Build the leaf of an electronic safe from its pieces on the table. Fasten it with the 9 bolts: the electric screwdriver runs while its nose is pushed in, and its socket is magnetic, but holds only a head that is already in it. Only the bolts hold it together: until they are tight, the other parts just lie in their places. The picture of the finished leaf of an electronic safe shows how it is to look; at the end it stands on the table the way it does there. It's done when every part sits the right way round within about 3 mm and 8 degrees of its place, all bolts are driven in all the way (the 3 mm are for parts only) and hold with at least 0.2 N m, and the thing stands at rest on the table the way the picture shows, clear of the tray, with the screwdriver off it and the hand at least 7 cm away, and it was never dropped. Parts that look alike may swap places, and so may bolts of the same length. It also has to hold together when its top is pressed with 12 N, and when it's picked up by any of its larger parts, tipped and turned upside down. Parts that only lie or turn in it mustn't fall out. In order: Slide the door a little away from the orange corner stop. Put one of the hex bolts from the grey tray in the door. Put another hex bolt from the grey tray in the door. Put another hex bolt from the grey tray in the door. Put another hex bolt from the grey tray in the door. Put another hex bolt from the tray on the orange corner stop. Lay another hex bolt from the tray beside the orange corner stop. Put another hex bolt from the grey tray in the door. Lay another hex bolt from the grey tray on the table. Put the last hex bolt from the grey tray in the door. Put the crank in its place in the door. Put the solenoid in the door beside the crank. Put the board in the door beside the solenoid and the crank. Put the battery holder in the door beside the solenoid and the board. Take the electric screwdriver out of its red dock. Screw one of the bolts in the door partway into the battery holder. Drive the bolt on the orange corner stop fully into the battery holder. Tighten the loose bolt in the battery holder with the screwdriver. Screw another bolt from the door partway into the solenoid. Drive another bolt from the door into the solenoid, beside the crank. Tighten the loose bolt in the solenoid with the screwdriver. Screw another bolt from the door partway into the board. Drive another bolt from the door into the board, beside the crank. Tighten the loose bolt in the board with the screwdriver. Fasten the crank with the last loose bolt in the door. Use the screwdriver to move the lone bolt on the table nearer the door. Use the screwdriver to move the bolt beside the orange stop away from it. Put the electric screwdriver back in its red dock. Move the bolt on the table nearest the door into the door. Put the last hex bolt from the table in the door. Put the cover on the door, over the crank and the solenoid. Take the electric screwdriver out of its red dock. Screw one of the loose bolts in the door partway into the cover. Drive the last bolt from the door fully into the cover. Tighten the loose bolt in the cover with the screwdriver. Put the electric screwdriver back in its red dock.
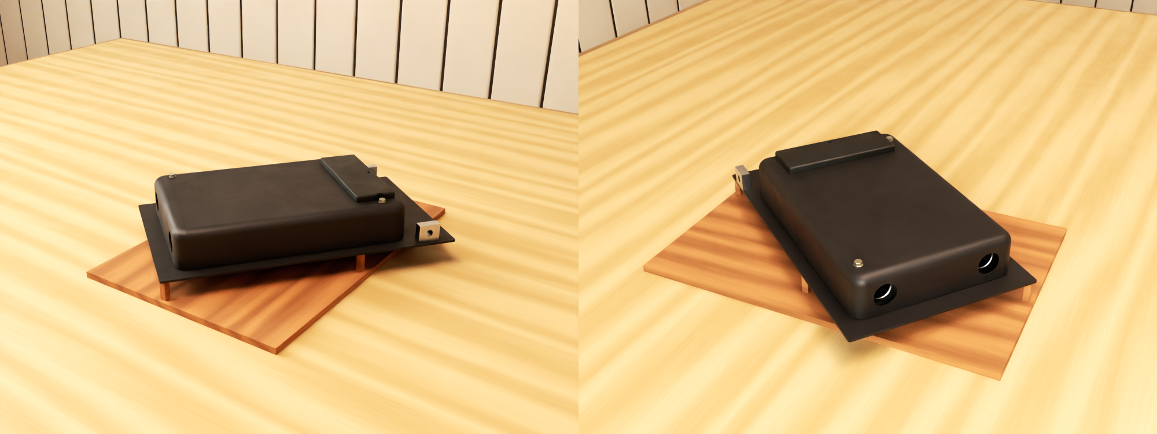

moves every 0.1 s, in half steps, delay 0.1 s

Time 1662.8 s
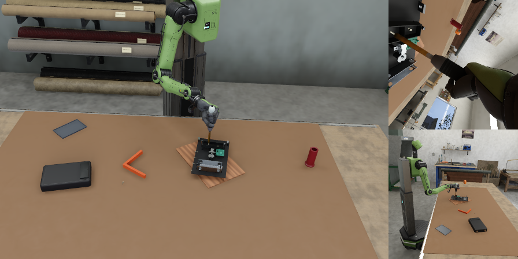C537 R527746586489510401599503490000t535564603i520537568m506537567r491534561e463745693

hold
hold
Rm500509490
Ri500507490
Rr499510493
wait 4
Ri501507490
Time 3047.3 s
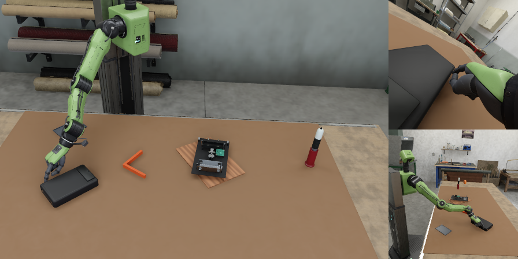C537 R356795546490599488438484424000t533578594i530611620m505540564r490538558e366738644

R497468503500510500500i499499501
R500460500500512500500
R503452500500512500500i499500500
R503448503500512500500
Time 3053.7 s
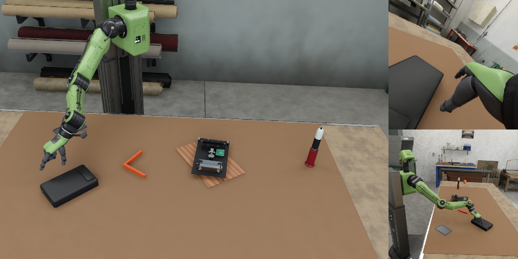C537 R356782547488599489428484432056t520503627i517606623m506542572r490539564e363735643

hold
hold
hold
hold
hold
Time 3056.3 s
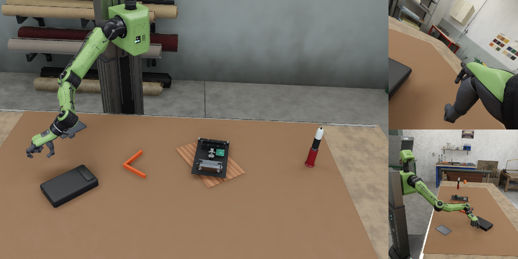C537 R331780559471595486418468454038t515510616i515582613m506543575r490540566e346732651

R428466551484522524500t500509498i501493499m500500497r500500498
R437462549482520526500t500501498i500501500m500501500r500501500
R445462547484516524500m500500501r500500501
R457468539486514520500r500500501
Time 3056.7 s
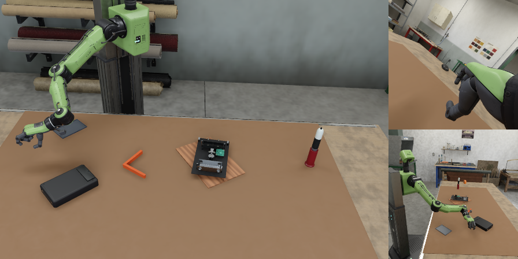C537 R318774568455587482418451469029t515516613i516577612m506544573r490540565e338727654

R477480522492508512500i500501500
hold
R500498503
R501500502500500500500
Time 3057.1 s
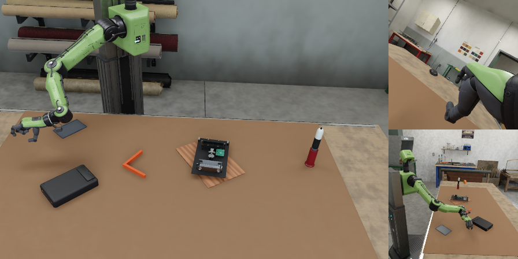C537 R312769573445581479422442478035t515513611i515581612m506543574r490540566e333723656

hold
hold
B500500502
R509496498500498500500 B500500511
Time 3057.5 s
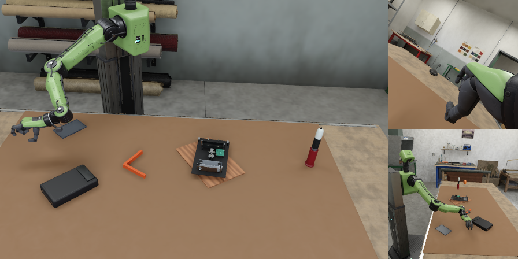C537 R312769573445581479422442478035t515513611i515581612m506543574r490540566e333723656

R529492491500492497500 B500500527
R555488485500486494500 B500500544
R573484482501482492500 B500500558
R574486485503482490500 B500500567
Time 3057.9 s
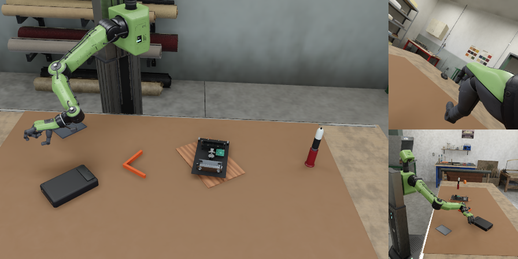C537 R335768564452583471425444466035t515513611i515581612m506543574r490540566e340723651

R561488490504484492500 B500500573
R543492497504490495500 B500500573
R521496500501494497500 B500500568
R496502500498500501500 B500500559
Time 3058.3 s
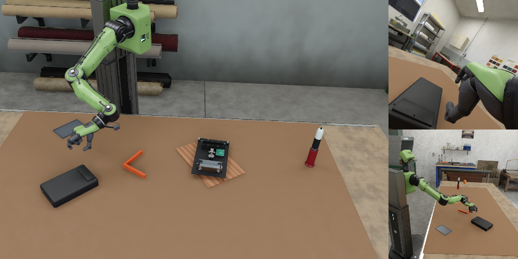C537 R392765553467585460437448442035t515513611i515581612m506543574r490540566e369724637

R471506499497506503500 B500500546
R451508494497514503500 B500500530
R434512492496518506500 B500500513
R426514489494518508500
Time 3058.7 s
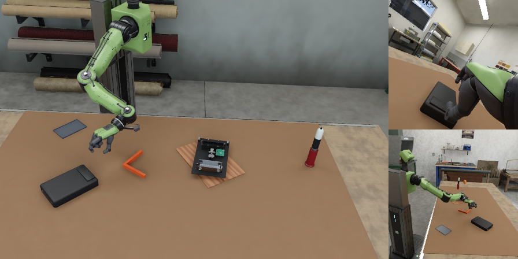C537 R404767551466584457441446441035t515513611i515581612m506543574r490540566e379723634

R431514492496516507500
R455508495497510505500
R479504498499506502500
hold
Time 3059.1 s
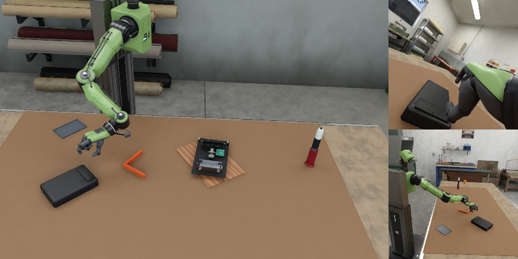C537 R392769550459581459438442448035t515513611i515581612m506543574r490540566e378723634

hold
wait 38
R500508500501500498500
R498528499503498495500
R494544500504496493500
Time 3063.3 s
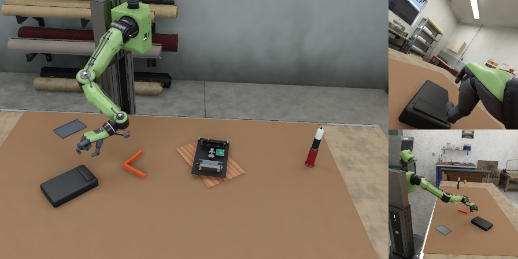C537 R391770549459581459437442448035t515513611i515581612m506543574r490540566e378723634

R492552502504496493500
R492550502504496493500
R495542504504496493500
R497528503
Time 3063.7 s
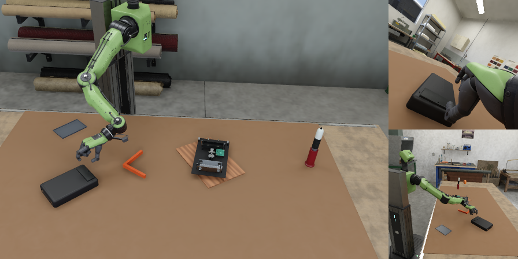C537 R390779550464585461436447445035t515513611i515581612m506543574r490540566e378727636

R499512502
hold
hold
R502500499
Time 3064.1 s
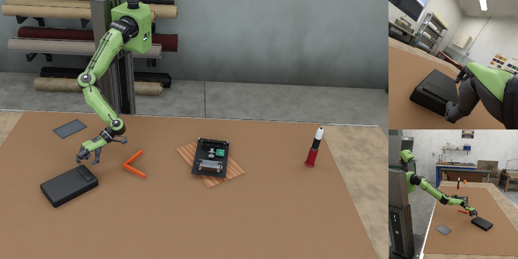C537 R390783550466586461435449444035t515513611i515581612m506543574r490540566e378729637

hold
R502500499500500500500
R500500500
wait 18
R501500498499500498500
R504506484503498495500
R503512470506496492500
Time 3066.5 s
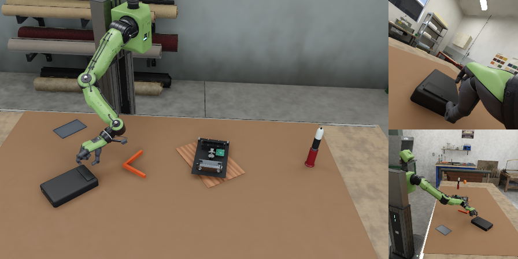C537 R390783549467586461435450443035t515513611i515581612m506543574r490540566e378729637

R507518460507496489500
R507520460509496487500
R504526472510496491500
R500530487511498495500
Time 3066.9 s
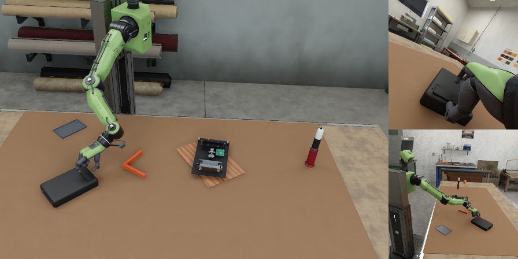C537 R391788542475591466433459439035t515513611i515581612m506543574r490540566e384731636

R501528498511500497500
R501522502508500498500
R501512502
hold
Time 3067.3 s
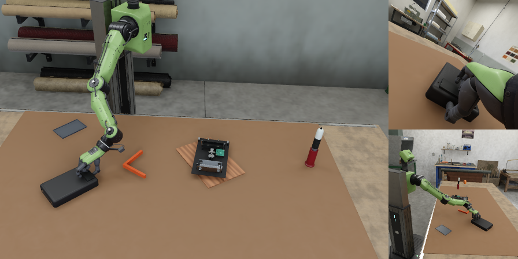C537 R392793541477593472432465436035t515513611i515581612m506543574r490540566e390734636

R500498500500500500500
hold
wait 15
R501502502
R501504502500498500500
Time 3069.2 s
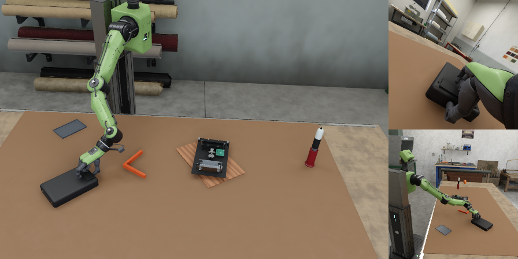C537 R392793541477593472432465436035t515513611i515581612m506543574r490540566e390734636

R501506504498498499500
R501508502497498497500
R501506502
hold
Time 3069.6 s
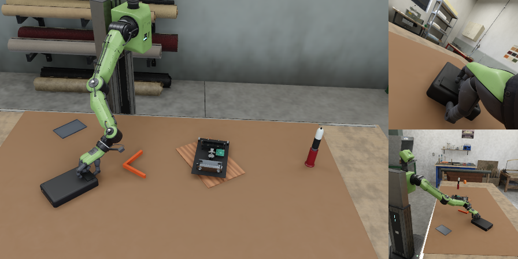C537 R392794542479593470433464435035t515513611i515582612m506543574r490540566e389734636

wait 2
Ri500498500
Rt500501498i500496498
Rt501505496i501494496
Rt501504496i501494496
Rt501503497i501495498
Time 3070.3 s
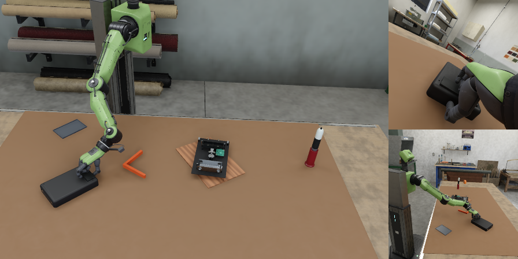C537 R392794542479593470433464435032t516515609i516580610m506543574r490540566e389734637

Rt500500499i500499499
Rt500509498i501492497m500500498r500500498
Rt500516496i502484494m500500497r500500497
Rt501521494i503480492m500500497r500500497
Ri503481494m500500497r500500497
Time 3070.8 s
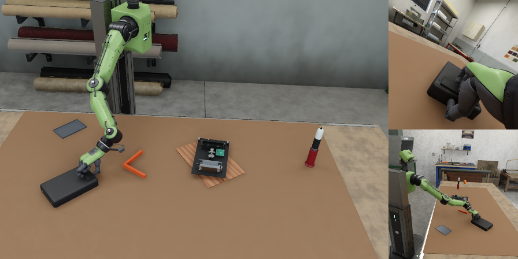C537 R392794542479593471432465435027t516518607i516576606m506544572r490540564e389734636

Rt502522493i503480493m500500497r500500497
Rm500500497r500500497
Rm500500497r500500497
Rm500500497r500501497
Rm500500497
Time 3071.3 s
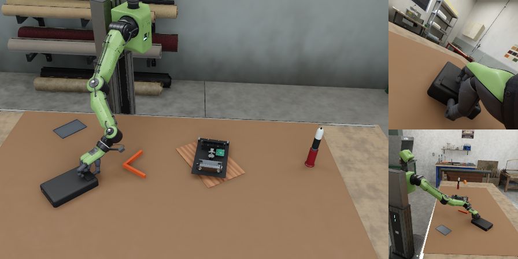C537 R392794542479593471432465435027t516518608i516576607m506544567r490540559e389734636

R498498499m500500497r500501498
R498492499r500501499
R498486499m500501498
R498478501r499501499e496478501
R499472502t502522492m500501499r499501499
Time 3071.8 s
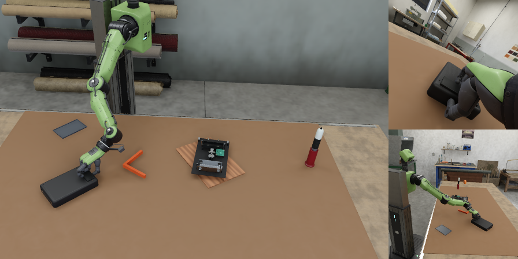C537 R392794541479594471432465435027t516518608i516576608m506544563r490542557e389732636

R499468504i504480491
R499470504
R499470502t501521492
R499472502i503479490
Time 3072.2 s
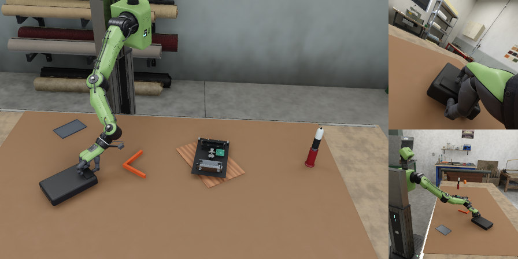C537 R392789542480594471432465435027t517519608i517576609m506545563r489543556e390728636

R499474502497500503500
R499478502t501520493
R499482502e496488501
hold
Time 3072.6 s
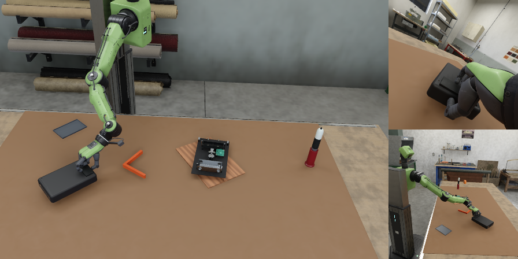C537 R392785541479593471433464435026t517519607i517576609m506545563r489543556e389725636

hold
hold
R499494502
hold
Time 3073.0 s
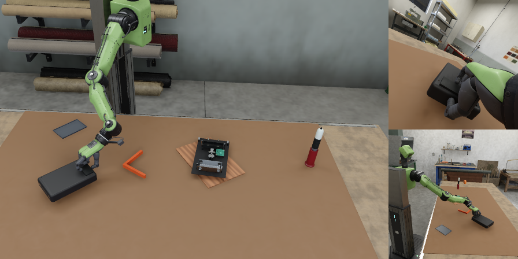C537 R392784541479593471432465435026t517519607i517576609m506545563r489543556e389724636

hold
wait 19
Ri504479489
hold
Ri503479489
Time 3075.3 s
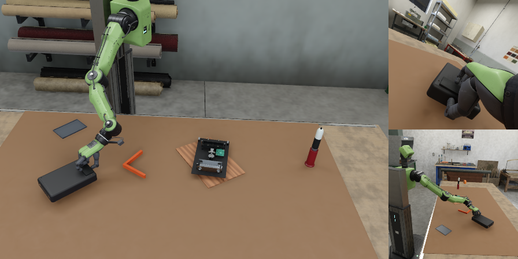C537 R392784541479593471433465435026t517519607i518576609m506545563r489543556e389724636

hold
hold
hold
hold
